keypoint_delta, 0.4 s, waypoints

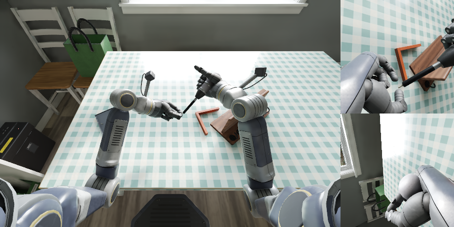R 107 331 453, -73 -21 65, 30 75 59, 0, tips 16 21 124, 21 27 114, 6 42 76, -10 38 74, -22 37 73. L 49 453 327, 88 35 -33, -6 -60 -80, 8, tips 18 -31 106, 18 -63 108, 6 -44 72, -10 -42 61, -22 -41 56. Base. Head 0 53. Camera 597, 0 80 60, 100 0 0

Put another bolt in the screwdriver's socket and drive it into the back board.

R507492504500501499500501499t507525493i504485486m500501497r500502492l501503487 L491508495499497497500503504i500500500m500500502r500500503l500501502 B500500500
